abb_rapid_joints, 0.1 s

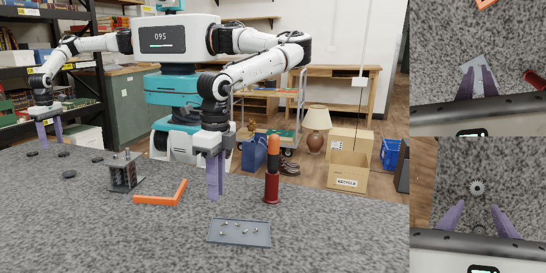R joints 83 85 -109 109 -99 66 -74, 346 -446 55, 0 0 -100, 98 18 0, 70. L joints 80 58 -92 83 86 -79 -67, 500 380 96, -1 -1 -100, -100 5 1, 19. Torso joints 385. Base. Camera 1063 647 451, -84 -44 -32, -45 89 -3
T_ROB_R: MoveAbsJ [82.9,85.5,-108.6,109.4,-99.5,66.2,-74.1], vmax, fine, tool0;
T_ROB_R: g_MoveTo 69.6;
T_ROB_L: MoveAbsJ [79.6,57.8,-92.1,83.3,86.2,-78.7,-66.7], vmax, fine, tool0;
T_ROB_L: g_MoveTo 18.9;
Set_torso [385.0];
Set_base [0.0,0.0,0.0];

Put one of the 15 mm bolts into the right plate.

T_ROB_L: MoveAbsJ [78.1,57.9,-92.2,81.0,85.4,-76.9,-65.8], vmax, fine, tool0;
Set_base [-0.2,-0.1,0.0];
